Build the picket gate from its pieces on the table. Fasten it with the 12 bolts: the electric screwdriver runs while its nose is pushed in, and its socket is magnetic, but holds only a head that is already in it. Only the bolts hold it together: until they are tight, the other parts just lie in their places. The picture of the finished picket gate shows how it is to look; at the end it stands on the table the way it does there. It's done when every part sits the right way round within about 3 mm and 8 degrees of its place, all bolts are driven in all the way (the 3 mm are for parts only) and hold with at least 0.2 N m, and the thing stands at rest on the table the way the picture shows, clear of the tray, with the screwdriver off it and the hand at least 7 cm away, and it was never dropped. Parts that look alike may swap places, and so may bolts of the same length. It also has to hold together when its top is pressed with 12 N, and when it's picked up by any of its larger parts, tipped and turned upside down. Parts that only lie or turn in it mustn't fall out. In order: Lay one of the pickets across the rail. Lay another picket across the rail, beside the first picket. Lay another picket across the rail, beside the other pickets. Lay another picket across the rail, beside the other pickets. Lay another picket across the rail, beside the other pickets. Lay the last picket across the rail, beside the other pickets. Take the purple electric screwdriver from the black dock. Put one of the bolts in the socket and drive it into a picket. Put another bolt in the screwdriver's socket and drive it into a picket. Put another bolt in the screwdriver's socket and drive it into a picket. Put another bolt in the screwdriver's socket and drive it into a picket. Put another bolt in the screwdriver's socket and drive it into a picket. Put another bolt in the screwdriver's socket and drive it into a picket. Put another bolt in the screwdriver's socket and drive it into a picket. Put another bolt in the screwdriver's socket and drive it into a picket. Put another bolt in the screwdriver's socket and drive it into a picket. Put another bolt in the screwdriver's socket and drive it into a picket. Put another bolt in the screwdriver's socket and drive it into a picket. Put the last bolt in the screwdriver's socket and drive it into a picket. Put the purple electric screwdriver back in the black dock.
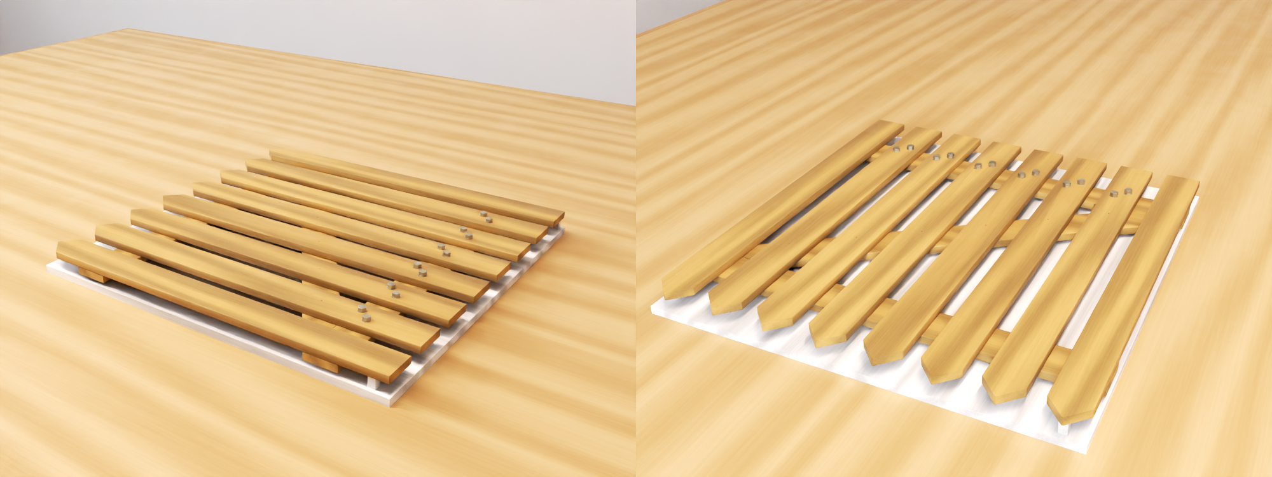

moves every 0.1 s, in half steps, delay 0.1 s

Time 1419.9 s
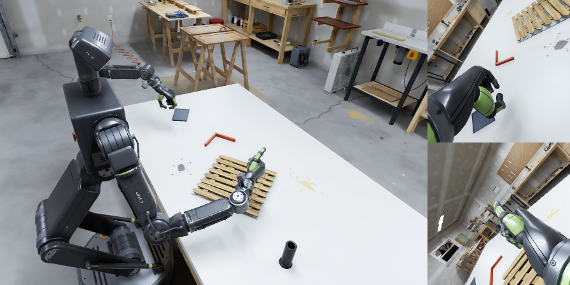C536 R543677473475489596596484524000t565595579i522535563m506532558r489529552l473535568e461702400 L446694587499600500401499511003t517467607i518439608m506457574r490459566l478461560e347651602

R498498499
R498502499
R498506499
R498506499
R498508499
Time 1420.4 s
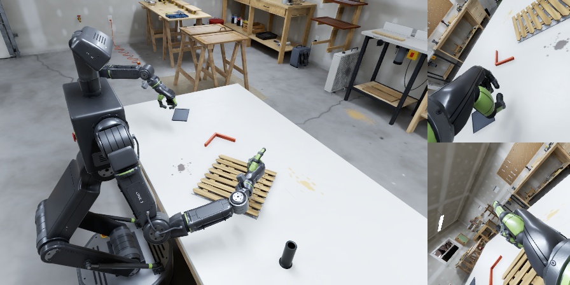C536 R543678473475489596596483523000t565595579i522535563m506532558r489529552l473535568e461702400 L446693587500600500401500511003t517467607i518439608m506457574r490459566l478461560e347651602

R498496499
hold
hold
hold
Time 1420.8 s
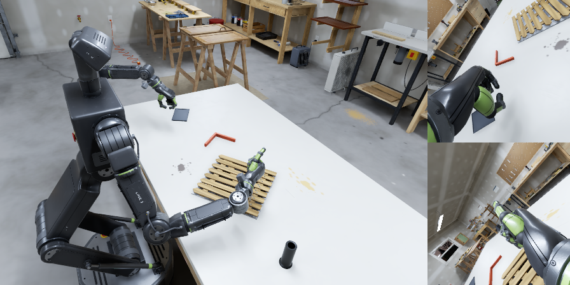C536 R543678473475489596596484524000t565595579i522535563m506532558r489529552l473535568e461702400 L446694587499600500401499511003t517467607i518439608m506457574r490459566l478461560e347651602

hold
hold
hold
hold
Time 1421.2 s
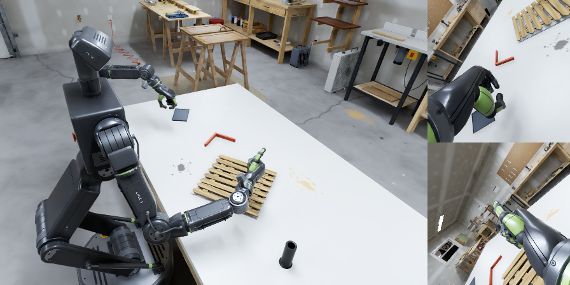C536 R543677473475489596596484524000t565595579i522535563m506532558r489529552l473535568e461702400 L446694587499600500401499511003t517467607i518439608m506457574r490459566l478461560e347651602

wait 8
R498500499
R498502499
R498502499
R498502499
R498502499
